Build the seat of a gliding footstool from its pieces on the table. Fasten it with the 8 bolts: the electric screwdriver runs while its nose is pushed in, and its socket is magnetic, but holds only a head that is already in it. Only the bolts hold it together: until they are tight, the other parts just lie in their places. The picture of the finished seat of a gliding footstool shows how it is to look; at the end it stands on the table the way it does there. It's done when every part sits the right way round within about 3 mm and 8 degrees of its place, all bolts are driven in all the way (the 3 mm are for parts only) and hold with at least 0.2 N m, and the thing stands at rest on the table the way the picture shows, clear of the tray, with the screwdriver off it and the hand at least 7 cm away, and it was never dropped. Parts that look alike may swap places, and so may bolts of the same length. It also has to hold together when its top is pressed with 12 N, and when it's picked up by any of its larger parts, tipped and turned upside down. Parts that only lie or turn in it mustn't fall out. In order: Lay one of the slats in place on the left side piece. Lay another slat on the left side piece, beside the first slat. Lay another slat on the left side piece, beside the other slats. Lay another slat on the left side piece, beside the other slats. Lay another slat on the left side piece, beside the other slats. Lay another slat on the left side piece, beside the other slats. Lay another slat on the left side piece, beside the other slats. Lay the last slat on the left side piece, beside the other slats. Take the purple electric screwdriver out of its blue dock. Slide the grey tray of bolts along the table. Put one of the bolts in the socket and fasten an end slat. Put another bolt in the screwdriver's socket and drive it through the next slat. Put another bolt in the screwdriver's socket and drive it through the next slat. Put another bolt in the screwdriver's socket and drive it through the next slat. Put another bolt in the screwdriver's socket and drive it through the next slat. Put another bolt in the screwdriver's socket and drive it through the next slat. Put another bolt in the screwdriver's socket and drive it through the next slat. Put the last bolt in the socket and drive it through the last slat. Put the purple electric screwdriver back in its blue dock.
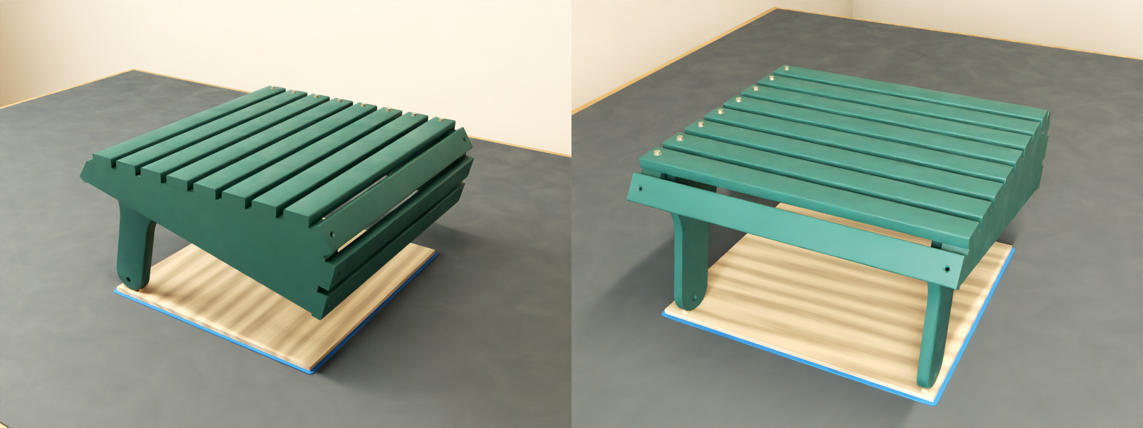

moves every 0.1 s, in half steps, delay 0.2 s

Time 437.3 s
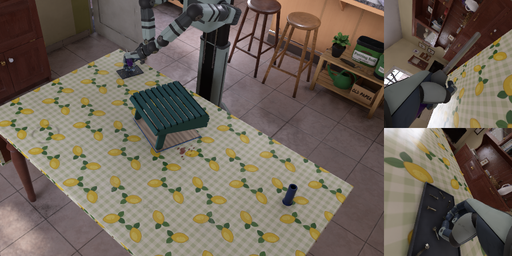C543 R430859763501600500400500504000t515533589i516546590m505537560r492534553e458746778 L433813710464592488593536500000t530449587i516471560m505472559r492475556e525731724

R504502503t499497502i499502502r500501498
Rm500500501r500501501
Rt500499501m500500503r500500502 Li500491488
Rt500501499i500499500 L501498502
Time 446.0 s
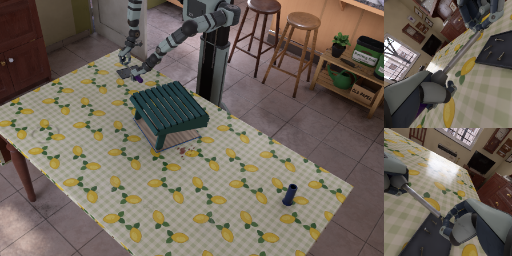C543 R426843755520594471413504452000t515535590i516545591m505538553r492536547e443730798 L442850722482598492592520533000t530448587i516471560m505472559r493475556e521755724

Lr499491486
hold
hold
hold
hold
hold
Lr499490487
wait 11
Lr499490488
hold
hold
hold
hold
hold
hold
Lm501491489
hold
hold
hold
Lm500491489
hold
hold
hold
Lm499491489
hold
hold
hold
hold
hold
hold
hold
hold
Ri504485487 Lm500491489r500490487
hold
hold
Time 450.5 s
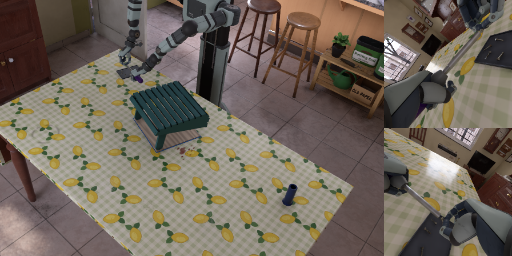C543 R426843755520594471413504452000t515535590i516545591m505538553r492536547e443730798 L442850722482598492592520533000t530448587i516471560m504472559r492475556e521755724

Ri504485487
hold
Rt502514492
Lr499490487
hold
Lm501491489
hold
R503496501499500503500
R505494497497502511500
R507494496494504514500
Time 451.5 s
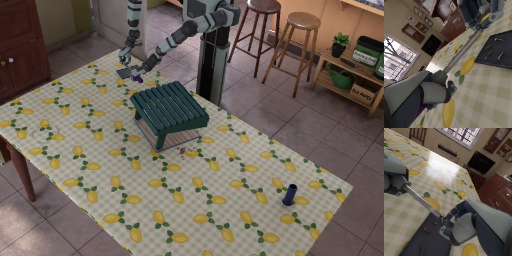C543 R426843755520594471413503452000t515535590i516545591m505538552r492536547e443730798 L442850722482598492592520533000t530448587i516471560m505472559r493475556e521755724

R507496496 L503496501m500491489
R505498497
R504498498501500502500
Lm499491489
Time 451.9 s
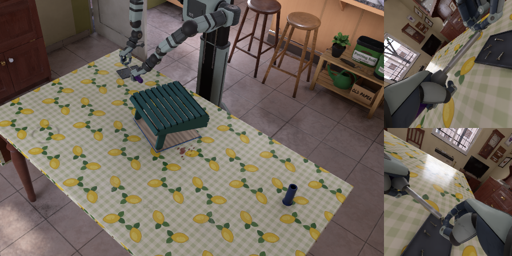C543 R427842754513594469412496453000t515535590i516545591m505538552r492536547e444730796 L442850722482598492592520533000t530448587i516471560m505472559r493475556e521755724

R504498498
hold
hold
R504498500
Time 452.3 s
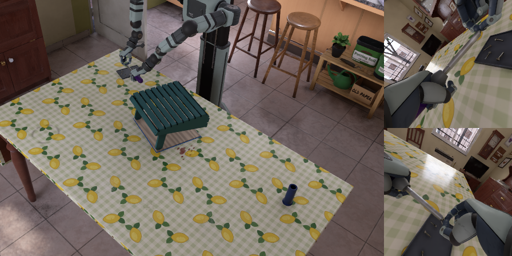C543 R427842754512594469412496453000t515535590i516545591m505538552r492536547e445730796 L442850722482598492592520533000t530448587i516471560m504472559r493475556e521755724

Lr498490487
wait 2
R504496500
R504496498 Lr499490487
hold
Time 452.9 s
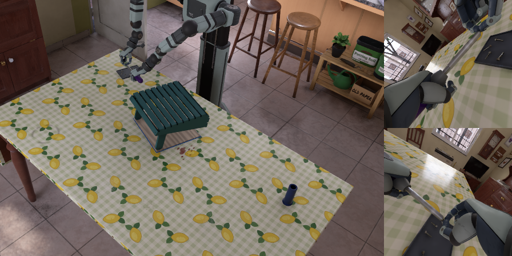C543 R427842754512594469412496453000t515535590i516545591m505538552r492536547e445730795 L442850722482598493592520533000t530448587i516471560m504472559r492475556e521755724

R503498501
Lm501491489r500490487
hold
hold
L503496501
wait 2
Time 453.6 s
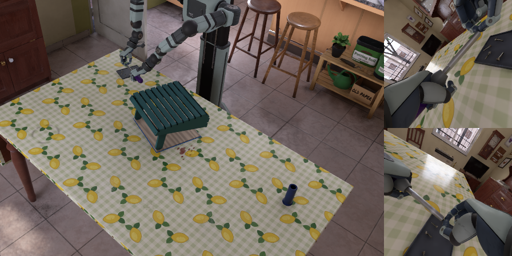C543 R427842753512594469412496453000t515535590i516545591m505538552r492536547e445730795 L442850722482598493592520533000t530448587i516471560m505472559r493475556e521755724

hold
Lm499491489
hold
R503498501503500494500
R501498502506498490500
R500498500507498487500
R502498499506498490500
R502496499503500494500
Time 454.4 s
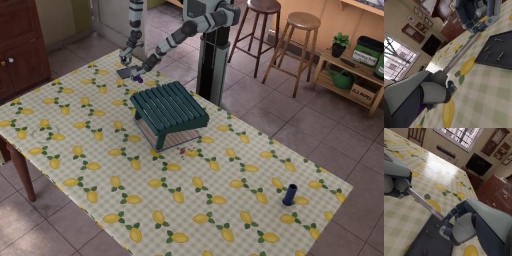C543 R428842753517594472412502452000t515535590i516545591m505538552r492536547e445729796 L442850722482598493592520533000t530448587i516471560m504472559r493475556e521755724

R503496501500500500500 Lr499490487
R504496500494502510500 Li502491488
R505498502488502520500
R505498502485504526500 Lm500491489
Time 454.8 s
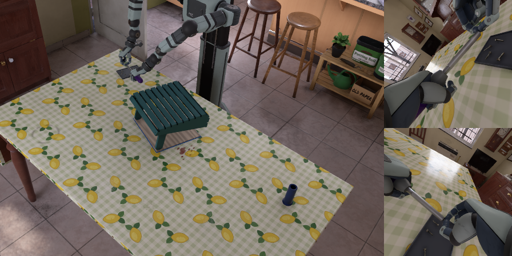C543 R427842753520594473412505452000t515535590i516545591m505538552r492536547e445728797 L442849722482598493592520533000t530448587i516471560m504472559r493475556e521755724

R507500501487504527500
R504498500492502515500i504484486
R504498500498500501500
R502498499507498487500
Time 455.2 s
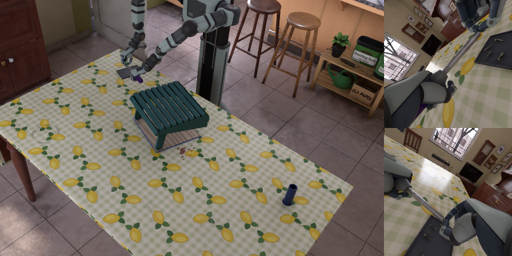C543 R427842753503593464412486455000t515535590i516545591m505538552r492536547e445732794 L442850722482598492592520533000t530448587i517471560m504472559r493475556e521755724

R502498499510498481500
R503496501507498487500
R503496501t501513492
Li501491488m501491489
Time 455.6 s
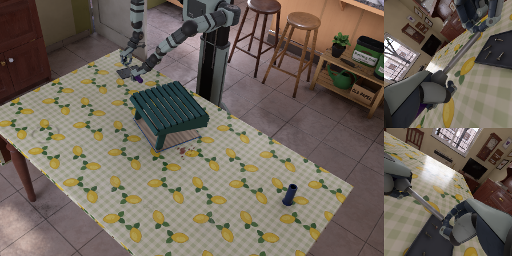C543 R428842753511594468412495453000t515535590i516545591m505538552r492536547e445730795 L442850722482598493592520533000t530448587i517471560m504472559r493475556e521755724

hold
hold
hold
hold
Lm500491489
hold
hold
Lm499491489
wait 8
Lm500491489
hold
hold
Rt502513493i504485487
Rt501506497i502492494
Rt500499500i500499500 Lm501491489
Ri500501500
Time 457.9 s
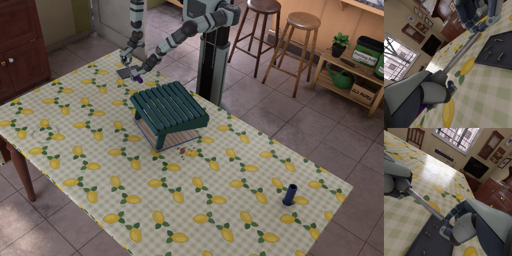C543 R428842753512594469412496453000t515535590i516545591m505538552r492536547e445730795 L442850722482598493592520533000t530448587i516471560m504472559r493475556e521755724

Rt500499500
Rt500499500i500502500
Rt500498500i500502500
Rt500496500i499505500 Lr498490487
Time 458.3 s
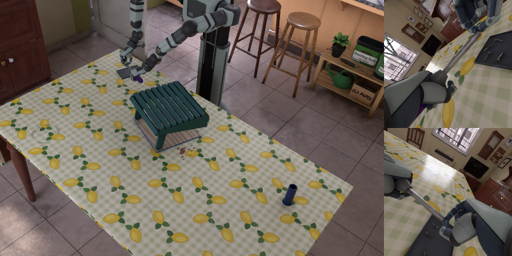C543 R428842753512594469412496453000t515534590i516546591m505538552r492536547e445730795 L442850722482598493592520533000t530448587i517471560m505472559r493475556e521755724

Rt500496500m500499504r500499504 Lm500491489
Rm500498506
Rt500498500m500499506r500500505 Lm499491489
Rm500500505r500499505 Lr499490487
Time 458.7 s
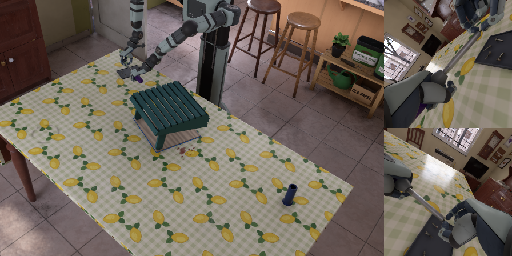C543 R428842753512594469412496453001t515530590i515550592m505537555r492535549e445730795 L442850722482598492592520533000t530448587i516471560m505472559r492475556e521755724

Rm500500502
Rm500500502r500499503
Rm500500502 Lr500490487
hold
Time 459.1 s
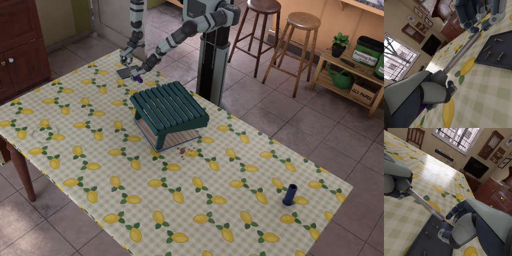C543 R428842753512594469412496453003t514528590i515551592m505536560r492534555e445730795 L442850722482598492592520533000t530448587i516471560m504472559r492475556e521755724

hold
Rm500501501
hold
hold
hold
hold
Lm501491489
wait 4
Li501491487
hold
Lm499491489
hold
hold
Li501491488
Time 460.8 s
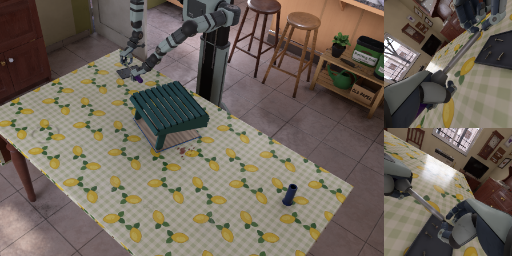C543 R428842753512594469412496453003t514528590i515551592m505537562r492534555e445730795 L442850722482598492592520533000t530448587i516471560m504472559r493475556e521755724

hold
Lr499490487
hold
hold
hold
hold
Lm500491489
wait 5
Lm501491489
hold
hold
hold
hold
L506496494
L513494482m500491489
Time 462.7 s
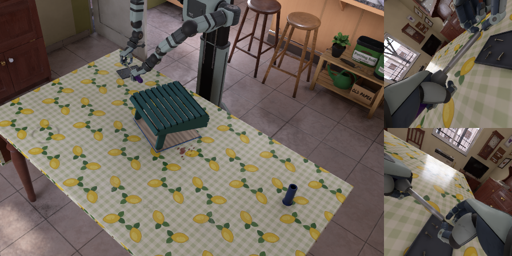C543 R428842753512594469412496453003t514528590i515551592m505537562r492534555e445730795 L442850722482598492592520533000t530448587i516471560m505472559r493475556e521755724

L520490466497500499500
L525482457491502496500
L525474453484506491500m499491489
L523468454475510486500
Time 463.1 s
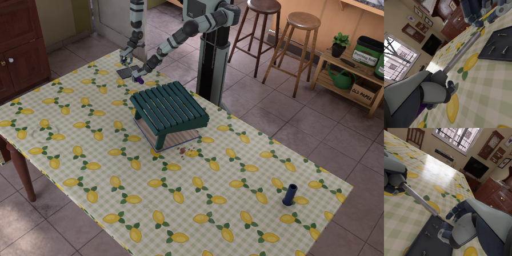C543 R428842753512594469412496453003t514528590i515551592m505537562r492534555e445730795 L444849717482598491592520533000t530448587i516471560m505472559r493475556e522754722

L519460456469510485500
L516452453466512484500
L515444449466512484500
L514434442467512486500
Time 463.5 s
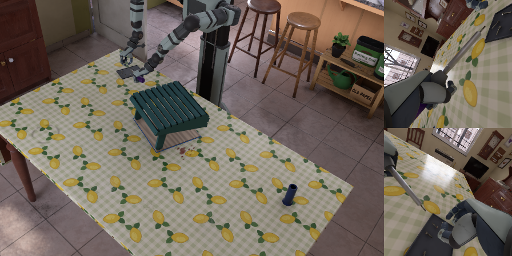C543 R428842753512594469412496453003t514528590i515551592m505537562r492534555e445730795 L449842707490596474596516523000t530448587i516471560m504472559r493475556e523746722

L514426438467512486500
L512422434466512487500
L511420433467512488500
L513420432469512489500m500491489
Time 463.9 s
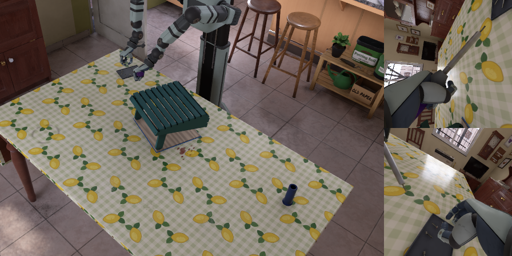C543 R428842753512594469412496453003t514528590i515551592m505537562r492534555e445730795 L451828693497588452599510511000t530448587i516471560m504472559r493475556e523735725

L512418430472512490500e517466498
L512418430472512490500i502491488
L510416431471512493500
L506414431469512494500
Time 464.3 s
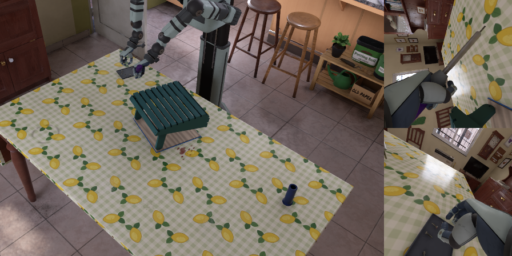C543 R428842753512594469412496453003t514528590i515551592m505537562r492534555e445730795 L453812678498575434600503500000t530448587i516471560m504472559r493475556e526726727

L503414430469512494500m501491489
L503416430469512494500
L503418430470512496500
L504418432469512496500
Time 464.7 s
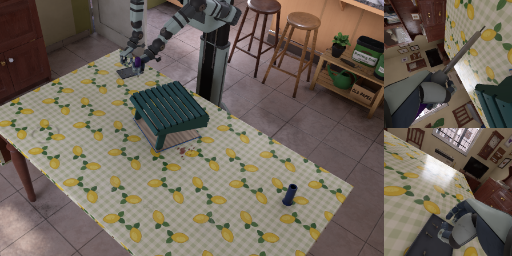C543 R428842753512594469412496453003t514528590i515551592m505537562r492534555e445730795 L454794663495558419600497491000t530448587i517471560m505472559r493475556e529720727

L506426435467512497500
L504440444465512498500m500491489
L501454452466512500500r498490488
L502470465470510500500i501491488m499491489
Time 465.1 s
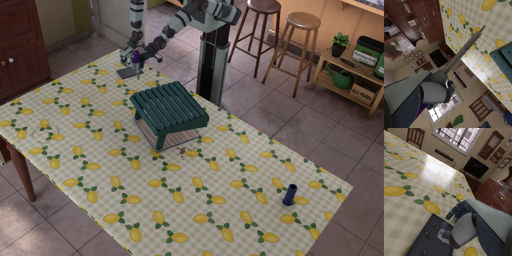C543 R428842753512594469412496453003t514528590i515551592m505537562r492534555e445730795 L454778648488538408598491484000t530448587i517471560m505472559r493475556e531718726

L502486474475508500500
L501506486480506501500
L502520492488504502500
L504524498494502501500r499490487
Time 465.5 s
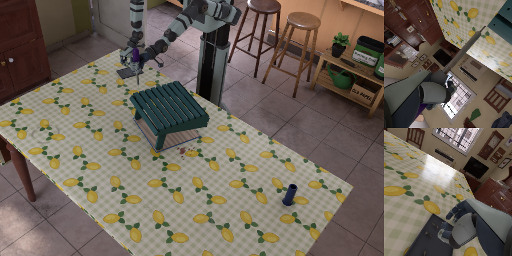C543 R428842753512594469412496453003t514528590i515551592m505537562r492534555e445730795 L453773640482519403597487479000t530448587i516471560m504472559r492475556e530721724

L503520501
Lr500490487
hold
hold
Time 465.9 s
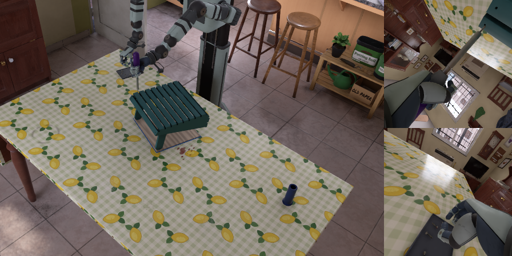C543 R428842753512594469412496453003t514528590i515551592m505537562r492534555e445730795 L453778639480514403597487479000t530448587i516471560m504472559r492475556e529726723

hold
L504498503
hold
L504498503502500499500
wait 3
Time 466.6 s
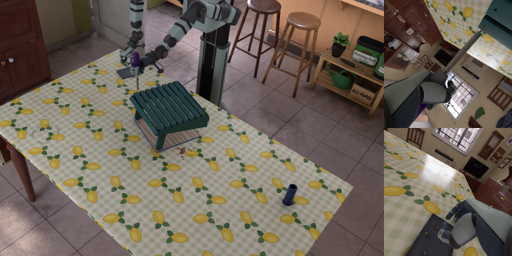C543 R428842753512594469412496453003t514528590i515551592m505537562r492534555e445730795 L453778639481514403597486479000t530448587i516471560m504472559r493475556e529726723

Lm501491489
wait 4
Lm500491489
hold
Lm499491489
hold
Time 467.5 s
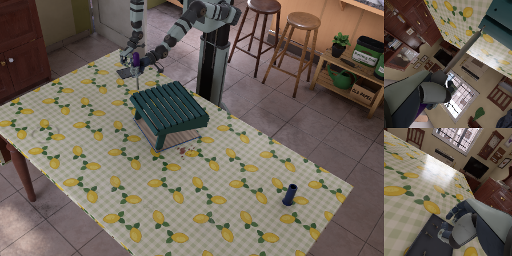C543 R428842753512594469412496453003t514528590i515551592m505537562r492534555e445730795 L453778639481514403597486479000t530448587i517471560m505472559r493475556e529726723

hold
hold
hold
hold
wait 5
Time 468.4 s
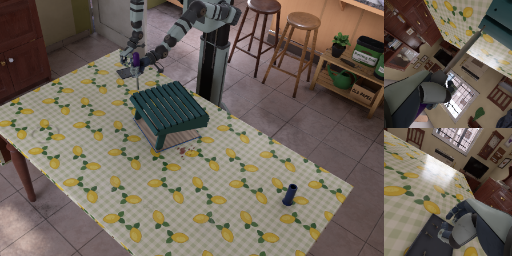C543 R428842753512594469412496453003t514528590i515551592m505537562r492534555e445730795 L453778639481514403597486479000t530448587i516471560m504472559r493475556e529726723

Lr499490488
L501498502i501490489
L498500501m500491489
L496502502
L496502502t499498499
L498502501i501491488
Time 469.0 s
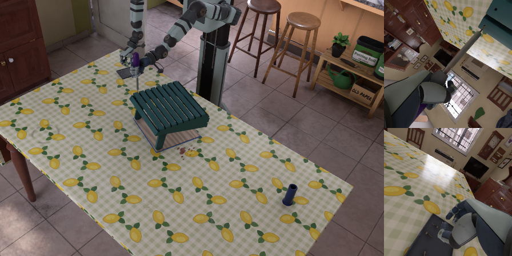C543 R428842753512594469412496453003t514528590i515551592m505537562r492534555e445730795 L453778639481514403597486479000t530448587i516471560m504472559r493475556e529726723

L501500502
L501498502
L501498502
L501500502
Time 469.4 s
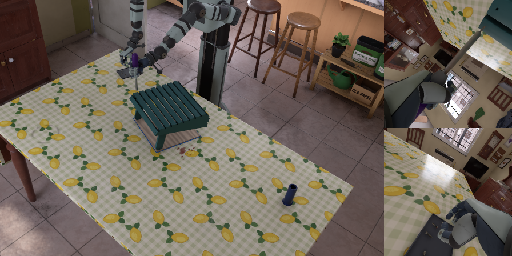C543 R428842753512594469412496453003t514528590i515551592m505537562r492534555e445730795 L452779639481515403597486479000t529448587i516471560m504472559r493475556e528728723

Lr499490487
L501500502
hold
hold
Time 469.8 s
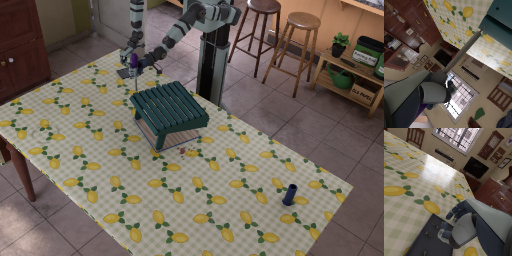C543 R428842753512594469412496453003t514528590i515551592m505537562r492534555e445730795 L451779639481514403597486479000t529448587i516471560m504472559r493475556e528729722

L502498504
L501498502
hold
L503498501m501491489
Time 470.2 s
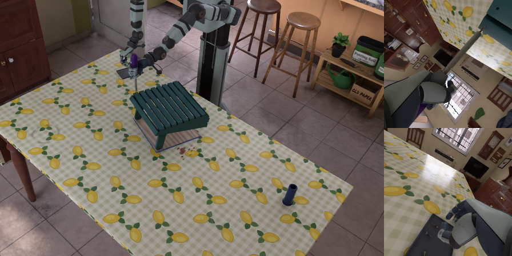C543 R428842753512594469412496453003t514528590i515551592m505537562r492534555e445730795 L451780639481514403597486479000t529448587i516471560m504472559r492475556e528729722

L503498501
L504500503
hold
L504500503
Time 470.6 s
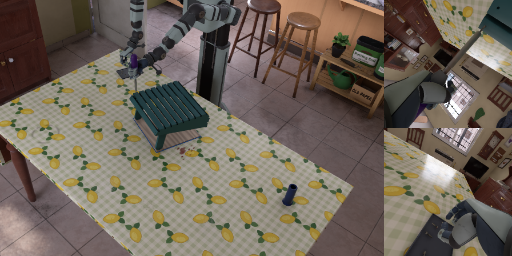C543 R428842753512594469412496453003t514528590i515551592m505537562r492534555e445730795 L451780639481514403597486479000t529448587i516471560m505472559r492475556e528730722

L504498503i502491487m500491489
L505500504
L505500504
L504502503m499491489
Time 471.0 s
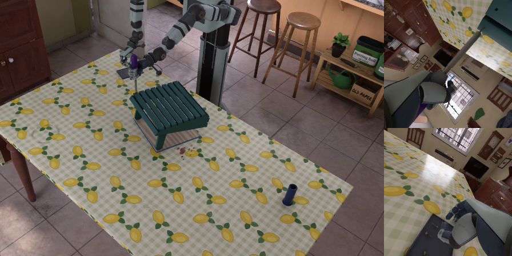C543 R428842753512594469412496453003t514528590i515551592m505537562r492534555e445730795 L451781639481515403597486479000t530448587i516471560m505472559r492475556e528730722

L504502503
L504502503
L504502503
L504502503i501491487
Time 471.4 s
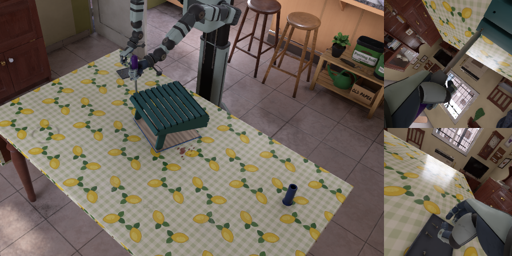C543 R428842753512594469412496453003t514528590i515551592m505537562r492534555e445730795 L451781639480514403597486479000t530448587i517471560m504472559r492475556e528730722

L504500503
hold
hold
hold
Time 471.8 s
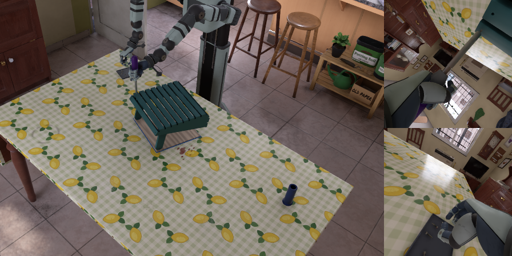C543 R428842753512594469412496453003t514528590i515551592m505537562r492534555e445730795 L451782639481514403597487479000t530448587i516471560m504472559r492475556e527731722

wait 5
L502498504m500491489
L502504504
L504510503
L504516503
L504518503
hold
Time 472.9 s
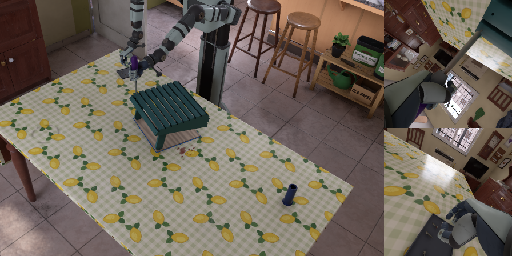C543 R428842753512594469412496453003t514528590i515551592m505537562r492534555e445730795 L451782639481514403597487479000t530448587i516471560m504472559r492475556e527731722

L504514503m501491489
L504514503
hold
hold
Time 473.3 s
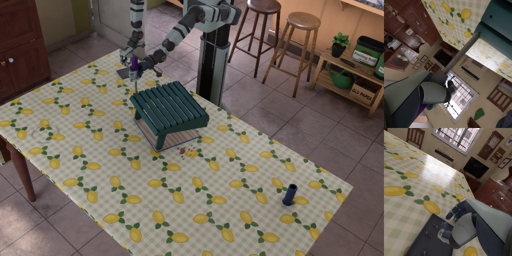C543 R428842753512594469412496453003t514528590i515551592m505537562r492534555e445730795 L451784639480514403597487479000t530448587i516471560m505472559r492475556e527732722

hold
hold
Li501491488m500491489
Le487514509
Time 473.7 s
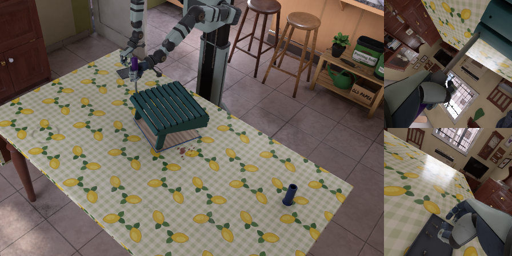C543 R428842753512594469412496453003t514528590i515551592m505537562r492534555e445730795 L451784639480515403597487479000t530448587i516471560m505472559r492475556e527732721

hold
hold
R501500502502498499500
R504504507504494503500
